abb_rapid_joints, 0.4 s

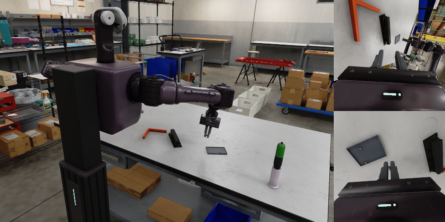R joints 80 45 -91 74 -74 1 102, 564 -261 89, 4 15 -99, -30 95 13, 6. L joints 77 82 -108 124 -12 13 -30, 435 137 170, 37 -78 -50, 22 -45 86, 32. Torso joints 723. Base. Camera -654 -758 719, 79 51 -35, 55 -84 2
T_ROB_R: MoveAbsJ [79.6,45.0,-90.8,74.3,-73.6,1.3,101.6], vmax, fine, tool0;
T_ROB_R: g_MoveTo 5.9;
T_ROB_L: MoveAbsJ [77.4,82.3,-108.5,123.8,-12.2,13.0,-29.7], vmax, fine, tool0;
T_ROB_L: g_MoveTo 31.8;
Set_torso [722.7];
Set_base [0.0,0.0,0.0];

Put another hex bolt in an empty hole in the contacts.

T_ROB_R: MoveAbsJ [81.3,46.8,-92.3,79.1,-69.9,4.7,71.4], vmax, fine, tool0;
T_ROB_R: g_MoveTo 0.0;
